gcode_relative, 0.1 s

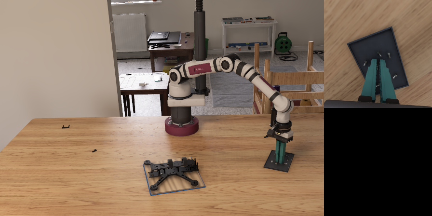R 332 417 15, 0 0 -100, -74 -67 0, 6. Camera 1703 94 830, -92 -10 -38, -9 99 -6

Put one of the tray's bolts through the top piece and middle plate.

G91 G1 X1.2 Y-2.2 Z5.9 A-0.4 B-0.3 C-0.2 S0.0
